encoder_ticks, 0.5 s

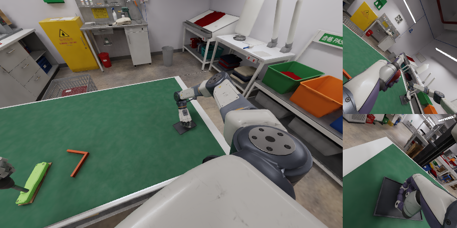R joints 74 48 -122 55 -54 88 17, 425 -442 -2, -8 5 -100, -93 36 9, 0, tips 18 40 105, 19 53 107, 7 45 63, -10 43 56, -22 41 51. L joints -1 50 9 115 127 -51 27, 452 218 370, -17 -98 0, -98 17 0, 0, tips 67 -95 78, 21 -43 85, 5 -39 80, -11 -36 75, -30 -51 80. Torso joints 726. Base. Head -39 48. Camera 112 -49 675, 52 -42 -75, -63 -78 0
2893,2594,655,2670,1432,3047,2240,0,18,40,105,19,53,107,7,45,63,-10,43,56,-22,41,51,2033,2622,2148,3357,3497,1462,2355,0,67,-95,78,21,-43,85,5,-39,80,-11,-36,75,-30,-51,80,726,0,0,2048,1606,2597

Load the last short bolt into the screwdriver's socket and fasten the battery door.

2922,2617,654,2711,1423,3057,2261,0,18,46,102,20,48,104,7,45,63,-10,43,56,-21,41,51,2033,2624,2149,3358,3495,1463,2356,0,64,-96,79,22,-43,79,5,-40,75,-11,-36,72,-29,-51,79,726,0,0,2048,1606,2597
